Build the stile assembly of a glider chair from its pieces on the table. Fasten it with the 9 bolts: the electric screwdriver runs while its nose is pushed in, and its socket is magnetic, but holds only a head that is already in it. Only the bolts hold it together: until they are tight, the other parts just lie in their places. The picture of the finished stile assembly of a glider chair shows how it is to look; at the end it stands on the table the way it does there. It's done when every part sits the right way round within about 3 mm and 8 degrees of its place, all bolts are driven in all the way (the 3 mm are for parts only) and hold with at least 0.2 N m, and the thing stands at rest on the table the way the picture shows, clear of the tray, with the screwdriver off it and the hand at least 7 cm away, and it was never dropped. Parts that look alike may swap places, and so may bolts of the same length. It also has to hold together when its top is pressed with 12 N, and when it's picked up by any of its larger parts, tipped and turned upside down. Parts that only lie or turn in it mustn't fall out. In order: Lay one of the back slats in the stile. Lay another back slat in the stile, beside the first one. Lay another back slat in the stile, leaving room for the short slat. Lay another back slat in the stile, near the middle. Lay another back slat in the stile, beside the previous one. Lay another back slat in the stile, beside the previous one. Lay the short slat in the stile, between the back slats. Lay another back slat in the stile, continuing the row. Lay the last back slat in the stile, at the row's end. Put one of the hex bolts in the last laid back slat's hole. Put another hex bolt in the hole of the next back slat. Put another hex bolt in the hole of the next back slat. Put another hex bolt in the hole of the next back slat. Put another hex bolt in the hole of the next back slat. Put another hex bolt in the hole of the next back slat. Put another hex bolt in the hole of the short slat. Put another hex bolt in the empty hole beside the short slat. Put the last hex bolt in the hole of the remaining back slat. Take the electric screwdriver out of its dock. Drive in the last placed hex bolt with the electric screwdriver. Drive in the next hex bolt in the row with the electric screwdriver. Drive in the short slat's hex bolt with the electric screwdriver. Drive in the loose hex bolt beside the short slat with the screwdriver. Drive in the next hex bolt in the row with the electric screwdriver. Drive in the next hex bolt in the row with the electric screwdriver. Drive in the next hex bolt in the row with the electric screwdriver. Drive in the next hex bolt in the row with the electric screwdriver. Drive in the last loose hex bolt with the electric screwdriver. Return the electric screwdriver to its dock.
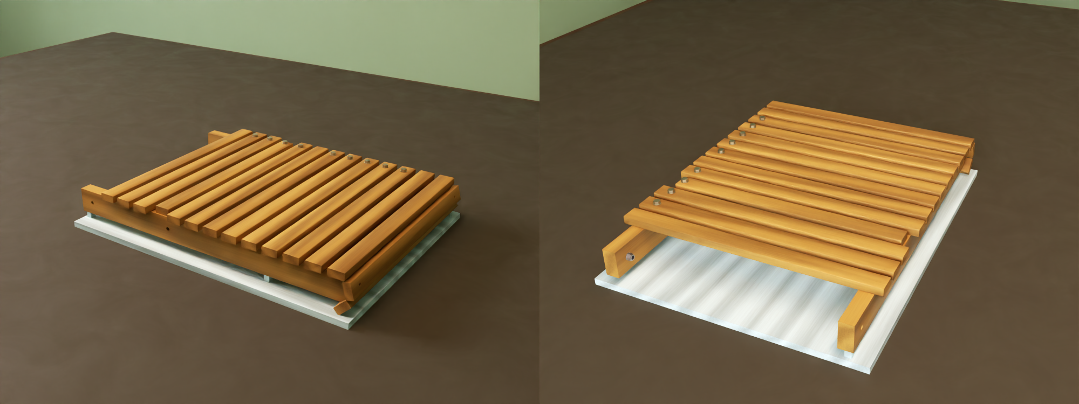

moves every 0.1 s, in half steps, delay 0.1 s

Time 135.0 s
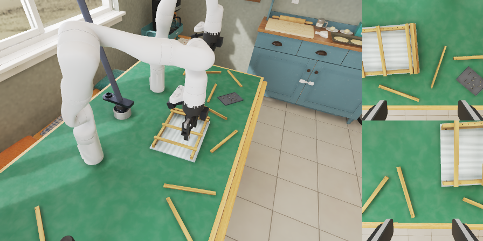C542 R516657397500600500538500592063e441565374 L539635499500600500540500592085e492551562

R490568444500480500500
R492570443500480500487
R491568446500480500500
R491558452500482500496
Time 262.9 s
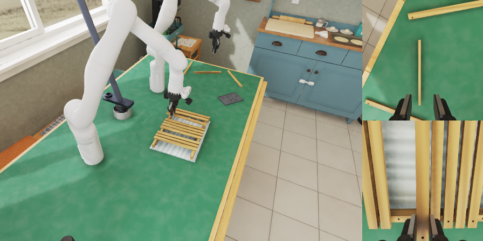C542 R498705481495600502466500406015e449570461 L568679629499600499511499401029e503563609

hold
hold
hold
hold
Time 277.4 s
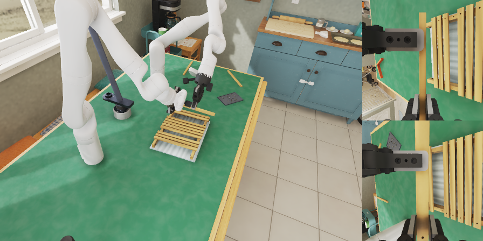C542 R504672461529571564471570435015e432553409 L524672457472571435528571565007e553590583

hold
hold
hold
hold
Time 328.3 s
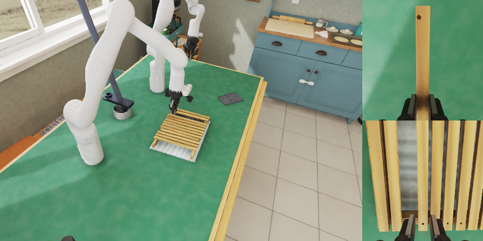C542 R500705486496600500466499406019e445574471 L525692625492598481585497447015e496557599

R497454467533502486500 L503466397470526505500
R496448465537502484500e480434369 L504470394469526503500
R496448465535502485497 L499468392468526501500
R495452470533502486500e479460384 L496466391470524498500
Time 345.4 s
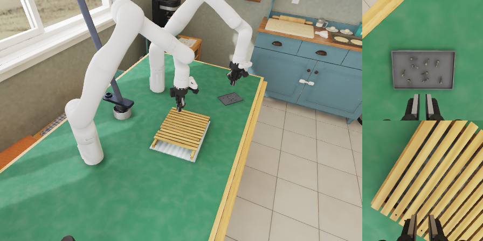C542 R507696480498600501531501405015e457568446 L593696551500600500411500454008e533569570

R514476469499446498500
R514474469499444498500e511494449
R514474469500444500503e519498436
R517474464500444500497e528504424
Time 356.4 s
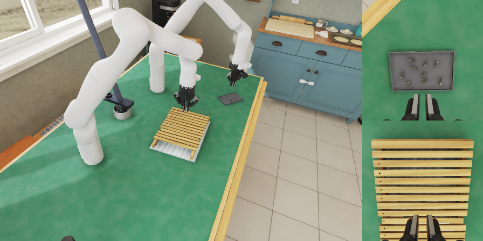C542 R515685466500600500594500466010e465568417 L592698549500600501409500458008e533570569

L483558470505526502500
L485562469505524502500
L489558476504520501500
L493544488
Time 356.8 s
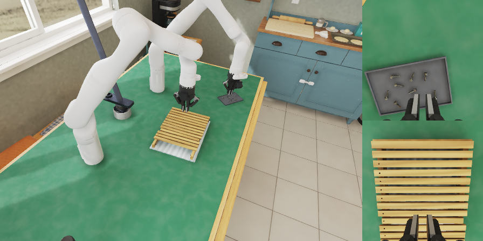C542 R515685466500600500594500466010e465568417 L589711543498600505403500474008e539574564

L497526497
L498512501
hold
hold
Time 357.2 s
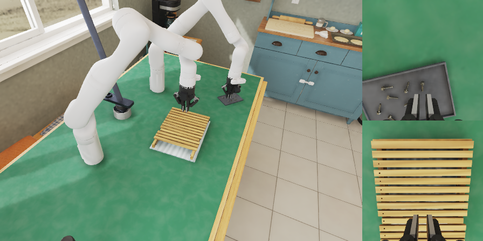C542 R515685466500600500594500466010e465568417 L588716542499600505403500477008e542577562

L500498500
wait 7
L500504500
L501516502
L501528502
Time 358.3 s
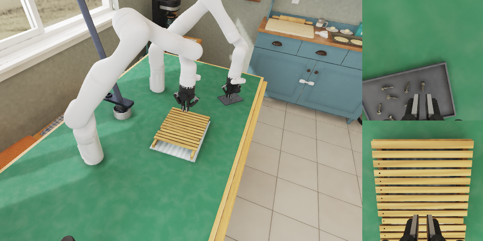C542 R515685466500600500594500466010e465568417 L588716542499600505403500477008e542577562

L500526500
L500518500
L498512501
L498508501
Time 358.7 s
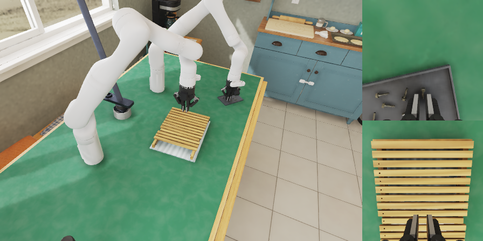C542 R515685466500600500594500466010e465568417 L588721543499600505403500477008e545580561

L500504500
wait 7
L500502500500500500497
hold
hold
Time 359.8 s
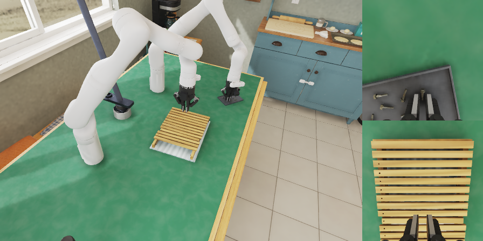C542 R515685466500600500594500466010e465568417 L588721542499600505403500477008e545580561

hold
hold
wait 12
R501500504502510499500 L500492500
R505504509504524499500 L500474500
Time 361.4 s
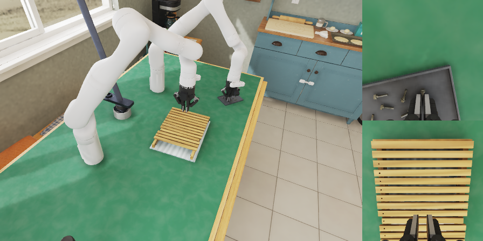C542 R515685466500600500594500466010e465568417 L588721542499600505403500477002e545580561

R509506514508540497500 L503460501
R511508519510554498500 L501460502
R513508523513562500500 L492472496499502503500
R513508525515566499500 L480482486491508505500
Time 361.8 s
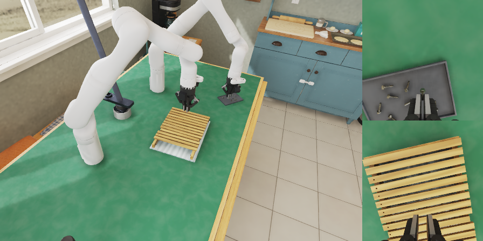C542 R516686468501600503585501447010e465568419 L588716543499600505403500477002e542577562

R517508524515568501500e486492524 L461492476482516509500
R518508525515568501500 L440492464472522510500
R518508525516568503500 L427488452465528509500
R515508524517568505500 L419488449460530508500
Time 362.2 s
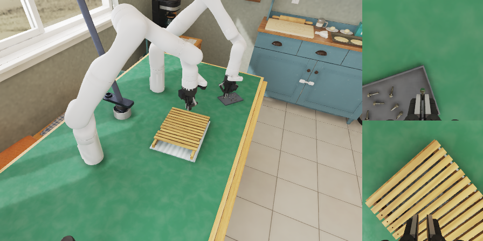C542 R519688474505599513545510411010e463567423 L581712538494600494401493488002e540575570

R514508527517568506500 L416492450458530509500
R514508527520570508500 L416492450456530508500
R515510529521570510500 L416492450453530506500
R518510525522572513500 L414490451453530505500
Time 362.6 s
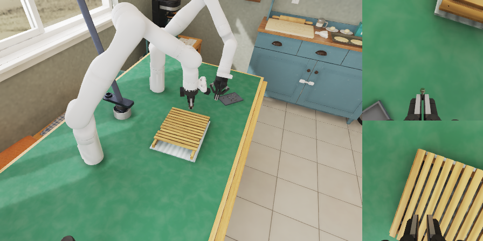C542 R522690480509597522495522403010e462567426 L564710527485594469401488512002e538576589

R517510528523574515500 L416488452454528502500
R519510527525576516500 L423488453455524499500
R517512530527576520500 L437494461463518499500
R519512527527576522500 L458506473474512499500
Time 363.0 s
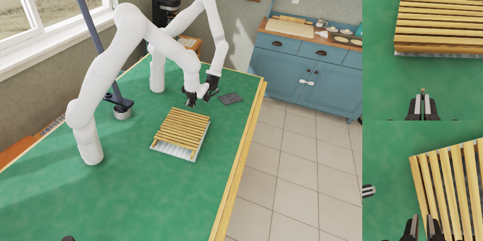C542 R525692486514594532444534424010e463568429 L547708517475580445406495535002e541588610

R516512532528576524500 L477510485485506499500
R518512532529576526500
R520512531532576529500
R520512531533574531500
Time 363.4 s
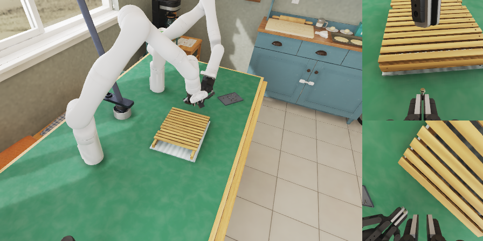C542 R529694492517590540411532467010e465570431 L541709513473573437409501541002e544597618

R521518533531572533500
R521522535531566531500
R518528532524550525500
R513528525513526512500
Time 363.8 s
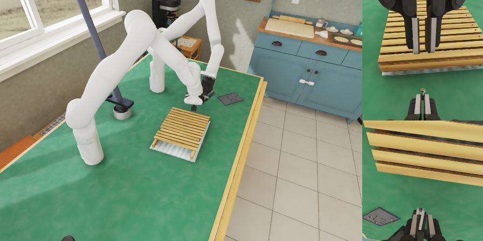C542 R534698500522584550405507530010e471574432 L541709513473573437409501540002e544597618

R509522518505508502500
hold
R501502502
hold
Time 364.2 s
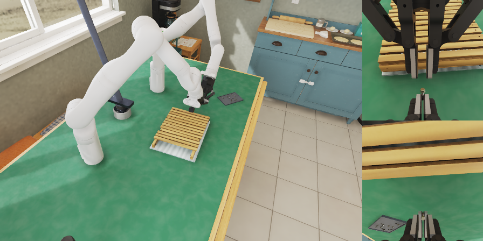C542 R536703504523582552409500541010e475578432 L541709513473573437409500540002e544597618

hold
hold
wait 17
R501504502
R502512506
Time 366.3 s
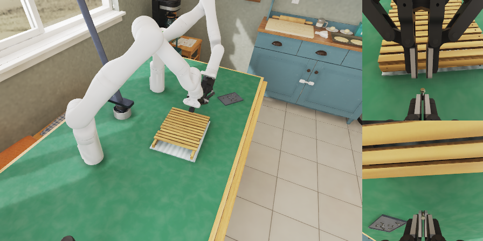C542 R536703504524582553409500541010e475578432 L541709513473573437409500540002e544597618

R502518512
R503518514
R504514511
R504512505
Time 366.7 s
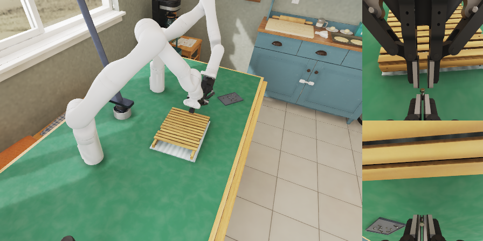C542 R536706506524582553409500541010e477580433 L541709513473573437409500540002e544597618

R501508504
R501504502
R503500501500500500497
hold
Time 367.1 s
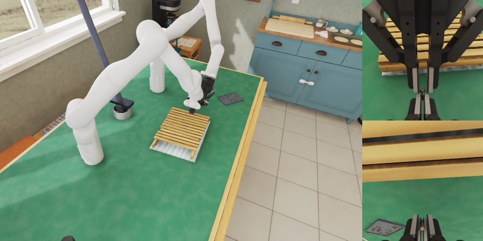C542 R537707507524582553409500541010e479581434 L541709513473573437409500540002e544597618

hold
hold
R499500498500500500497
hold
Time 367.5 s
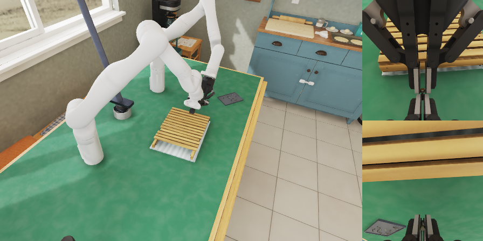C542 R537707507523582553409500541006e479582434 L541709513473573437409500540002e544597618

hold
hold
R500500500
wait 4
Re496498508
hold
hold
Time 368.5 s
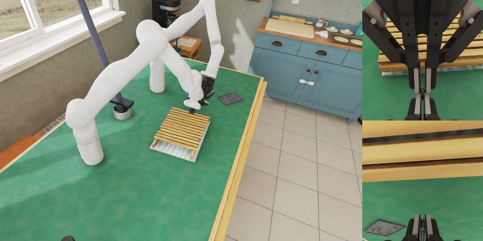C542 R537707507524582553409500541006e478581434 L541709513473573437409501540002e544597618

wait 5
L500500500500500500503
hold
hold
hold
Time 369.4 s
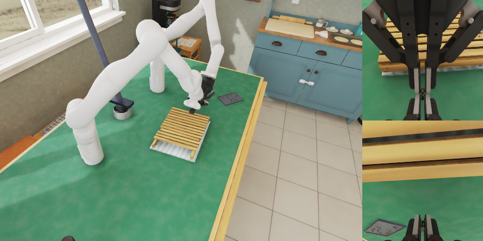C542 R537707507524582553409500541006e478581435 L541709513473573437409501540009e544597618

L501496502
L503488509
R499494496 L506482517
R493480486 L507482519
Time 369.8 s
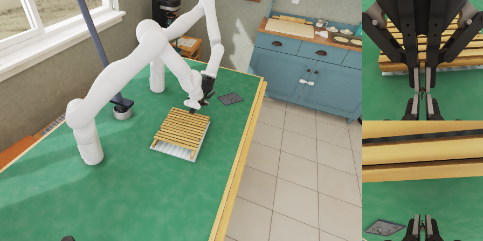C542 R537707507523582553409500541006e478581435 L541708514473573437409500540008e543597619

R480468475496500501500 L507486514501496504500
R456472472485498505500 L510492511508486510500
R432484476474496510500 L512498510513478517500
R420490478468496512500 L517502511520468525500
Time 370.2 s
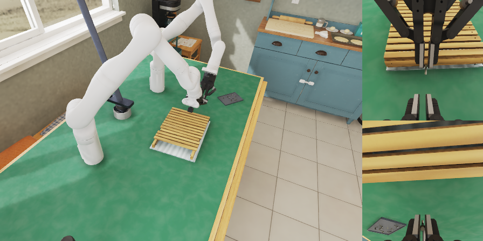C542 R534703503523583551409500541006e471575436 L542705517473573437408499538008e539593620

R420490474466496512500 L520504514524458530500
R414490474464496513500 L524502514527450533500
R408490474461496514500 L525504516527446533500
R402492472457494518500 L525504516529446532500
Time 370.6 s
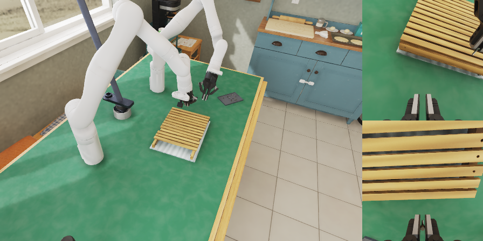C542 R515700497513595530407501538006e455569452 L547706520475578442404474506008e538585611

R409502472459494517500 L523504517529444532500e489454423
R425514476464496513500 L525502516529440532500e487450405
R457530486477498508500 L523504517526440531500e487454394
R483534495 L525504516525442527500e486462392
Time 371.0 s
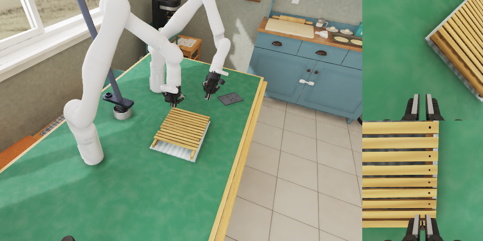C542 R497700492502600504406500534006e443568464 L552706524478583449420455460008e535576596

R499524496 L525504516524442525500e488470396
L524504514523444523500e488478398
R500502500 L523504515523448521500
L520504514520450520500e491492441
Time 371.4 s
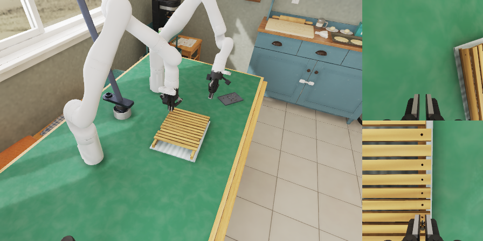C542 R495705491501600500406500534006e443571467 L557707527482588455454452425008e533570574

L518504515519452517500
L516506515519452517500
L518504515518452515500
L517504513516452515500
